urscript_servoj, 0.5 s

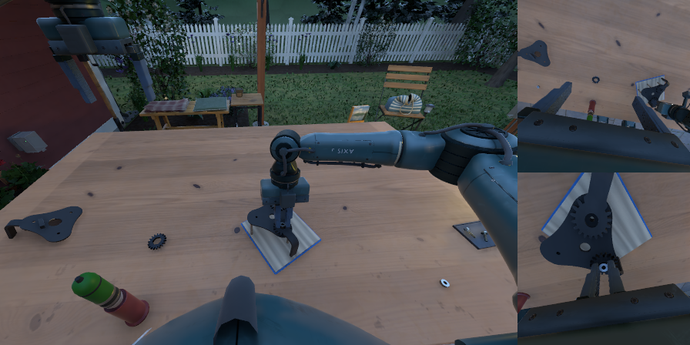R joints 87 30 -96 101 -79 88 -110, 386 -94 90, -27 0 -96, 1 -100 0, 15. L joints 114 34 -85 67 -78 115 -144, 521 245 381, 0 0 -100, 0 -100 0, 110. Torso joints 331. Base. Head -5 41. Camera 113 -7 507, 75 -6 -66, -8 -100 0
servoj([1.5197, 0.5298, -1.6804, 1.7625, -1.3874, 1.5294, -1.9276]) # right
rq_move(219) # right
servoj([1.9983, 0.6014, -1.4840, 1.1692, -1.3563, 2.0056, -2.5098]) # left
rq_move(0) # left
set_torso([0.331])
set_base([0.000, 0.000, 0.0000])
set_head([-0.0832, 0.7167])

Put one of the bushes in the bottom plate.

servoj([1.5383, 0.5588, -1.6975, 1.8803, -1.5198, 1.4650, -1.8273]) # right
rq_move(255) # right
servoj([1.9973, 0.5996, -1.4848, 1.1648, -1.3572, 2.0053, -2.5128]) # left
